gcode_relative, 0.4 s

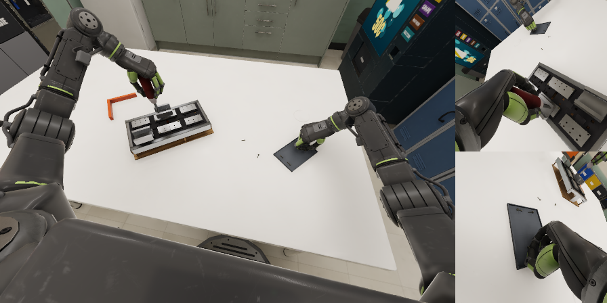R 538 -202 -3, 0 0 -100, -19 98 0, 0, tips 18 40 105, 19 54 105, 7 45 64, -10 42 57, -22 41 52. L 532 378 177, 1 2 -100, -25 97 2, 25, tips 15 -21 124, 23 -60 125, 7 -62 125, -10 -43 56, -22 -42 51. Base. Head 12 56. Camera 90 15 560, 55 12 -83, 21 -98 0

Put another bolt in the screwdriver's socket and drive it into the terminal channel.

T1 M100 (middle) 0.0 0.2 -0.9
T1 M100 (little) -0.3 1.1 -1.0
T2 G91 G1 X0.0 Y0.0 Z0.0 A0.0 B0.0 C0.0 S9.5
